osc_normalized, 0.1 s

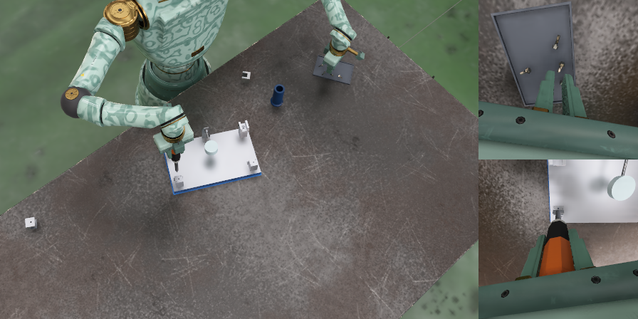R 478 -346 218, 0 0 -100, 22 98 0, 30. L 494 381 37, 0 0 -100, 24 -97 0, 12. Base. Camera 1129 -754 1795, -29 31 -90, 65 76 6

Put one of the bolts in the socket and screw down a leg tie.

[0.007, -0.003, -0.023, 0.000, 0.000, 0.000, 0.99, 0.000, 0.000, 0.000, 0.000, 0.000, 0.000, 0.77, 0.000, 0.000, 0.000]
